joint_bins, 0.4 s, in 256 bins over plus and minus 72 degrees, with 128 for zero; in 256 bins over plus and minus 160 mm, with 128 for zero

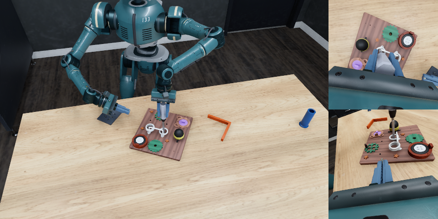R joints 49 30 -64 81 -64 50 -73, 491 18 85, -1 91 -41, 100 2 3, 2. L joints 106 43 -115 96 -96 64 -125, 558 220 166, 34 0 -94, 0 -100 0, 28. Torso joints 356. Base. Camera 1373 361 1044, -69 -11 -72, -15 99 -1

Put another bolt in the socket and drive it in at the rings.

120 110 145 102 149 139 99 0 128 128 128 128 128 128 128 1 128 128 128 128
